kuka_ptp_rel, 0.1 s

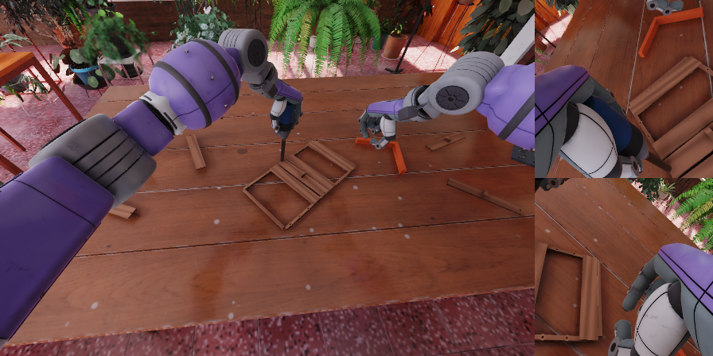R joints 118 68 -95 102 70 -50 29, 571 -297 133, 0 0 -100, 98 21 0, 5, tips 17 33 107, 18 61 108, 7 44 74, -10 40 66. L joints 104 3 -61 55 69 -68 -16, 639 -91 142, -1 2 -100, -51 86 2, 26, tips 15 -24 124, 20 -67 124, 4 -64 123, -12 -66 122. Torso joints 368. Base. Head -5 50. Camera 181 -6 483, 64 -5 -77, -8 -100 0

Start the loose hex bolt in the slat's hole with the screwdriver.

R: GRIP(4.5)
L: GRIP(11.9)
